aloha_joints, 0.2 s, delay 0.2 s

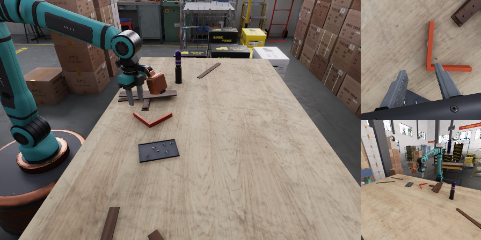R joints 20 3 103 1 73 20, 648 -206 132, 1 1 -100, 64 77 1, 46. Base. Camera 731 -994 572, 10 81 -58, 99 -13 -1
[0.340, 0.060, 1.800, 0.010, 1.282, 0.347, 0.42, 0.000, 0.000, 0.000]

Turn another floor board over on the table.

[0.507, 0.105, 1.710, 0.000, 1.324, 0.509, 0.42, 0.000, 0.000, 0.000]
